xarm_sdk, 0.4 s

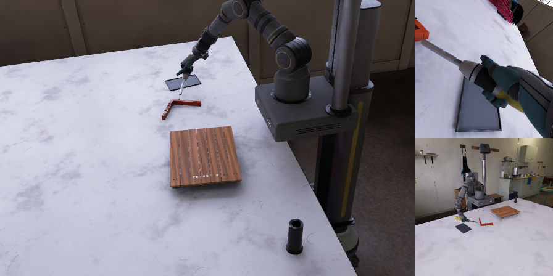R 396 -412 795, 0 10 -100, 94 -33 -3, 0, tips 57 80 65, 18 26 65, 4 24 53. Base. Camera 575 1418 1802, -10 -80 -59, -98 18 -6
arm.set_servo_cartesian([396.3, -411.8, 795.1, -178.2, -5.4, 70.7])
arm.set_gripper_position(0)
arm.move_thumb(57.3, 79.7, 65.1)
arm.move_index(17.8, 25.8, 64.7)
arm.move_middle(4.0, 23.6, 52.7)
base.move(0.0, 0.0, 0.0)

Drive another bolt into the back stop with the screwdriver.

arm.set_servo_cartesian([398.8, -400.5, 795.0, -178.8, -5.4, 71.2])
arm.move_thumb(54.5, 80.3, 66.6)
arm.move_index(17.5, 25.4, 58.1)
arm.move_middle(4.4, 26.6, 48.9)
